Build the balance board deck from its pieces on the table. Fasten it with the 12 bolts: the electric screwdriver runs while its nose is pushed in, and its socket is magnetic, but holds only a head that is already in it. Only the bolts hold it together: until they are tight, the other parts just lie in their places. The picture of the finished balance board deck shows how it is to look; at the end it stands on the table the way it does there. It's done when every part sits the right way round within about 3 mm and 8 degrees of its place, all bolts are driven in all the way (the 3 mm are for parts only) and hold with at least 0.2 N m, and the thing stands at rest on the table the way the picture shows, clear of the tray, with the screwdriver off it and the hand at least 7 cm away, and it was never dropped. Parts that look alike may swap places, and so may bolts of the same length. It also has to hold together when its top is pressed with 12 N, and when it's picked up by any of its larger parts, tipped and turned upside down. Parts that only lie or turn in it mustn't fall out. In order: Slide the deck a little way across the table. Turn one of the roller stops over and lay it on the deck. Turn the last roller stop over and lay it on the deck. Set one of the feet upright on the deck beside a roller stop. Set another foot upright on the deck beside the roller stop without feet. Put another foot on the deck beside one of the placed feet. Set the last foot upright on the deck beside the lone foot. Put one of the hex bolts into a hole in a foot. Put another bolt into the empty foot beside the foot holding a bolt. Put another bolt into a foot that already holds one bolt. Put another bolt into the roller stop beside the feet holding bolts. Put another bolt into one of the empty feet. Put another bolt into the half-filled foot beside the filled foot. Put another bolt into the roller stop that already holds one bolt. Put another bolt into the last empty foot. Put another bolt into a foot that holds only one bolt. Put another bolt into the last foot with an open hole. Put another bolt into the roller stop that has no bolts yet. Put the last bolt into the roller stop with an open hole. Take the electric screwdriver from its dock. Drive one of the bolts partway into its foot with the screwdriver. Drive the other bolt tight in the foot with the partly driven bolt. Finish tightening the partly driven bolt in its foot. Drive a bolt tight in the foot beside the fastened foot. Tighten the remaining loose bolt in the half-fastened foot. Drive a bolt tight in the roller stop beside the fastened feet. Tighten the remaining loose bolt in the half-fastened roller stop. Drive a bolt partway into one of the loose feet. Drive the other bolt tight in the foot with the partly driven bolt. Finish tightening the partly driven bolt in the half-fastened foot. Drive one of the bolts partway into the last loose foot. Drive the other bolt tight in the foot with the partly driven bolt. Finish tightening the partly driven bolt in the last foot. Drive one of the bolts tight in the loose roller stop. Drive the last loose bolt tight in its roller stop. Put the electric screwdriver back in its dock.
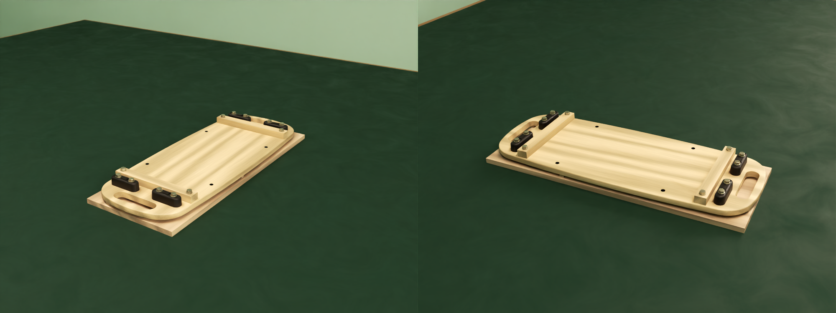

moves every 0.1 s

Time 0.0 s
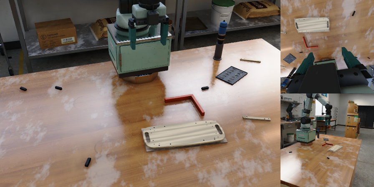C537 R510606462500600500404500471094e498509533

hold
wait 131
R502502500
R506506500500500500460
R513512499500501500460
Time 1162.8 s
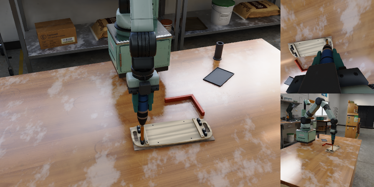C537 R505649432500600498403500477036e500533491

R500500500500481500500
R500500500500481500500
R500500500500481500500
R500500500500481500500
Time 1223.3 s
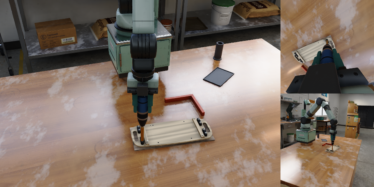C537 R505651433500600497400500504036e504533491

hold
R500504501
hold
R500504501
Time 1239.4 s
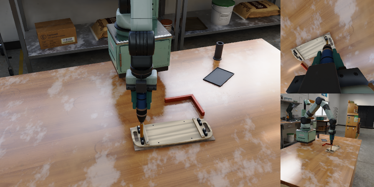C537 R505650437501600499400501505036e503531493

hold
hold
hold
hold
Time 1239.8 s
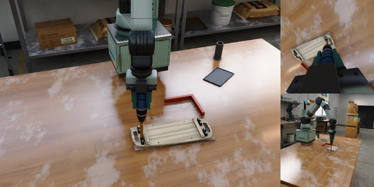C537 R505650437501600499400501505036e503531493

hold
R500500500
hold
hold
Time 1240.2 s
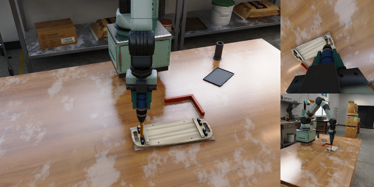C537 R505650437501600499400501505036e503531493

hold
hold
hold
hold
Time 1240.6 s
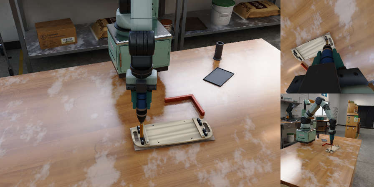C537 R505650437501600499400501505036e503531493

hold
hold
hold
hold
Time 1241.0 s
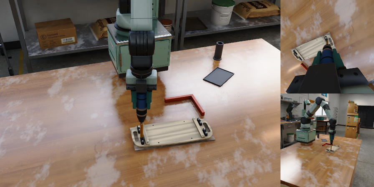C537 R505650437501600499400501505036e503531493

hold
hold
R500502500
R500503500
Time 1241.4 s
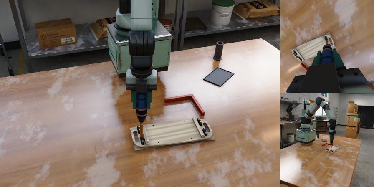C537 R505650437501600499400501505036e503531493

R500504500
hold
hold
R500503500
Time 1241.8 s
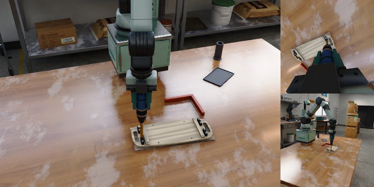C537 R505651437501600499400501505036e503532493

R500504500
hold
hold
R500503500
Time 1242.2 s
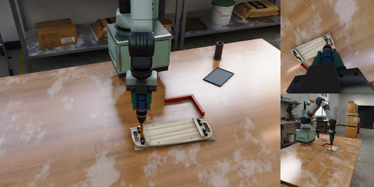C537 R504651437501600499400501504036e502532492

hold
R500504500
hold
hold
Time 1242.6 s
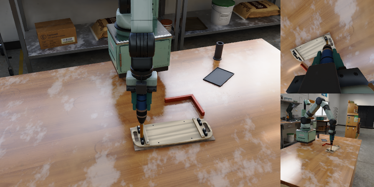C537 R505652437500600499400501505036e503532492

hold
R500504501
hold
hold
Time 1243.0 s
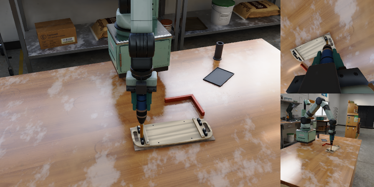C537 R505652437500600499400501504036e503532492

R500504500
hold
R500503500500500500500
hold
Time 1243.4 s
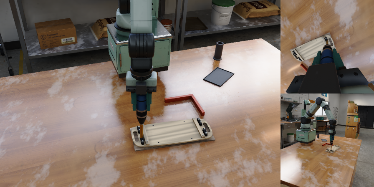C537 R504652437501600499400501505036e503532492

R500504501
hold
hold
hold
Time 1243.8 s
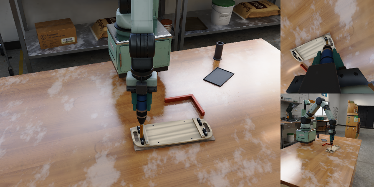C537 R505652437500600498400500504036e503532492

R500504500
hold
hold
R500504501
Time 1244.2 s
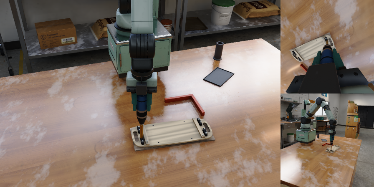C537 R505652437500600499400500504036e503532492

hold
hold
hold
hold
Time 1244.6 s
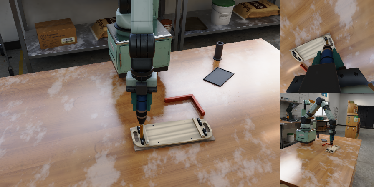C537 R505652437500600498400500504036e503532492

hold
hold
hold
R500501500
R500498500
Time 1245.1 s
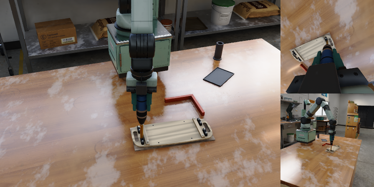C537 R505652437500600498400500504036e503532492

R503498496504500503500
R506500490508500505500
R509502484512500507500
R509504481513500507500
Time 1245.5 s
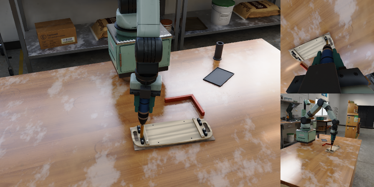C537 R507652433494599510400494504036e508538488

R511506480513500508500
R511507480512500508500
R511507481511499508500
R510506483509499506500
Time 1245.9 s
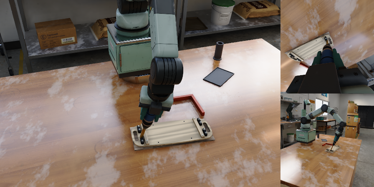C537 R511654426482593531402481501036e515555477

R506502489505500504500
R503497495
R497490503495500498500
R494484508493500496500
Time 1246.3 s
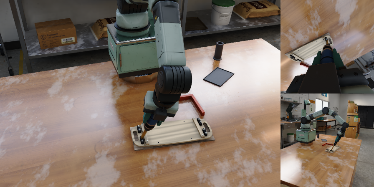C537 R512653423479592534402478500036e516559475

R495486507493500496500
R498492504495500497500
R499495503494499496500
R499494503491499494500
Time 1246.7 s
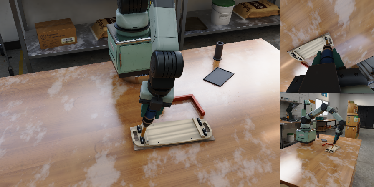C537 R511650426484595526402483502036e513549480

R499493503488500492500
R498493503486500492500
R497495503487500492500
R499496504489500494500
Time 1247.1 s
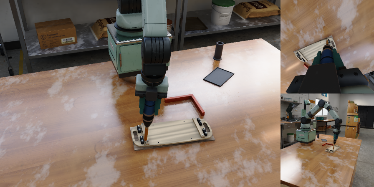C537 R510648427494600508400494503036e508538487

R499497503492501496500
R500498502496500497500
hold
hold
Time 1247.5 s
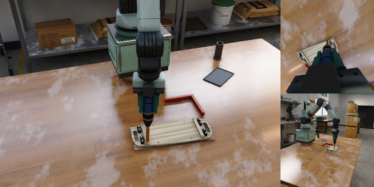C537 R510647428500600499400500504036e506534490

hold
hold
R500499500499501500500
hold
R500498500500500500500
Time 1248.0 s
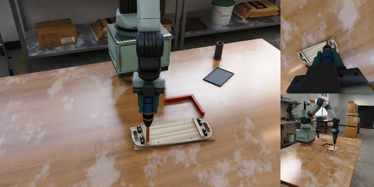C537 R510647428500600498400500505036e506534490

hold
R500499500
hold
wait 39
R500500502
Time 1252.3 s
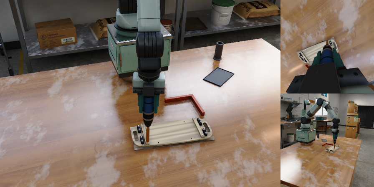C537 R510647428500600498400500504036e506534490

R500501505
R501502507
R501502508
R501501506
